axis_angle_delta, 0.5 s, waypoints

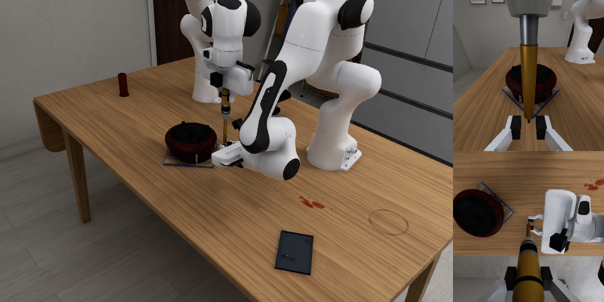R 439 203 315, 1 0 -100, 0 100 0, 30. L 439 215 138, 0 -98 -19, -100 0 0, 18. Camera 1236 1090 859, -57 -63 -53, -75 66 3

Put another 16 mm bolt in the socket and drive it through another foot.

right position: 0.7 -2.5 0.4; rotation: -0.90 0.41 0.11 0.8; gripper: 0.0
left position: -0.1 1.7 0.4
